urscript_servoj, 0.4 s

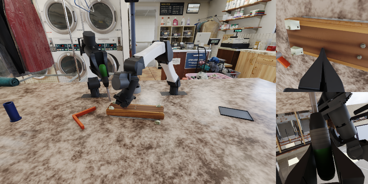R joints 23 -39 130 24 79 0, 324 -151 989, 75 53 -40, -54 84 9, 33. L joints 44 40 66 62 70 23, 330 -65 821, -11 -38 -92, 36 85 -39, 0. Camera 922 -11 1167, -91 4 -41, 5 100 -1
servoj([0.4053, -0.6837, 2.2639, 0.4117, 1.3802, 0.0085]) # right
rq_move(144) # right
servoj([0.7666, 0.7065, 1.1576, 1.0824, 1.2164, 0.4074]) # left
rq_move(255) # left

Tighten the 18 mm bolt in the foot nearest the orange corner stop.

servoj([0.3348, -0.6471, 2.2919, 0.3453, 1.3408, 0.0265]) # right
rq_move(178) # right
